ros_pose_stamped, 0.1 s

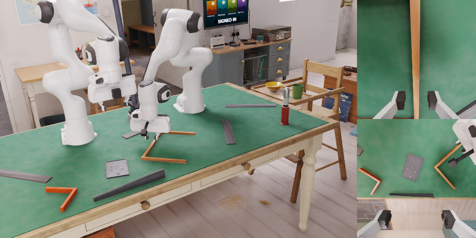R 480 -288 301, 0 0 -100, 0 100 0, 80. L 360 -79 49, 0 0 -100, -71 -71 -1, 34. Camera 1823 -745 797, -81 45 -38, 51 86 -5
right_pose: {position: {x: 0.4802, y: -0.2879, z: 0.3010}, orientation: {x: 0.000, y: 1.000, z: 0.000, w: 0.001}}
right_gripper: {position: 0.0800}
left_pose: {position: {x: 0.3604, y: -0.0791, z: 0.0492}, orientation: {x: -0.924, y: 0.383, z: -0.001, w: 0.003}}
left_gripper: {position: 0.0345}

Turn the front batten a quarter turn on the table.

right_pose: {position: {x: 0.4802, y: -0.2881, z: 0.3010}, orientation: {x: 0.000, y: 1.000, z: 0.000, w: 0.001}}
left_pose: {position: {x: 0.3623, y: -0.0793, z: 0.0401}, orientation: {x: -0.924, y: 0.381, z: -0.004, w: 0.001}}
